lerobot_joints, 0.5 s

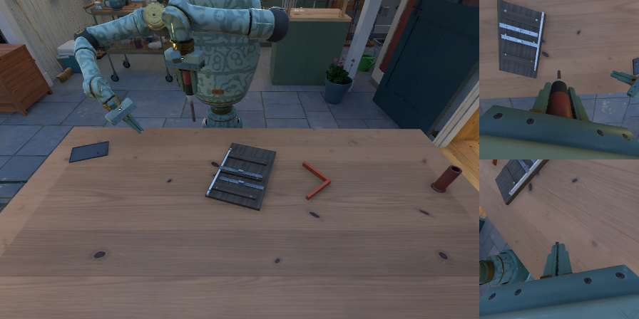R joints 42 78 -56 110 -90 58 -49, 415 -306 106, 16 58 -80, 76 -58 -27, 2. L joints 109 0 -86 78 140 -119 -76, 462 -65 317, 1 0 -100, -27 -96 0, 32. Torso joints 308. Base. Camera 1191 106 690, -72 0 -69, -1 100 1
{"right_j1.pos": 42.1, "right_j2.pos": 78.4, "right_j3.pos": -56.2, "right_j4.pos": 110.1, "right_j5.pos": -89.8, "right_j6.pos": 58.1, "right_j7.pos": -48.7, "right_grip.pos": 1, "left_j1.pos": 109.3, "left_j2.pos": -0.3, "left_j3.pos": -85.7, "left_j4.pos": 77.8, "left_j5.pos": 139.7, "left_j6.pos": -118.8, "left_j7.pos": -76.4, "left_grip.pos": 29, "t1.pos": 307.9, "forward.pos": 0.0, "left.pos": 0.0, "turn_left.pos": 0.0}

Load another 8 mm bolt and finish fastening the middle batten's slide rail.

{"right_j1.pos": 35.5, "right_j2.pos": 66.9, "right_j3.pos": -51.3, "right_j4.pos": 111.7, "right_j5.pos": -75.2, "right_j6.pos": 43.9, "right_j7.pos": -66.1, "right_grip.pos": 0, "left_j1.pos": 109.6, "left_j2.pos": -1.7, "left_j3.pos": -85.7, "left_j4.pos": 77.7, "left_j5.pos": 139.8, "left_j6.pos": -118.2, "left_j7.pos": -75.4, "left_grip.pos": 20, "t1.pos": 308.0, "forward.pos": -0.3, "left.pos": -0.2, "turn_left.pos": 0.0}
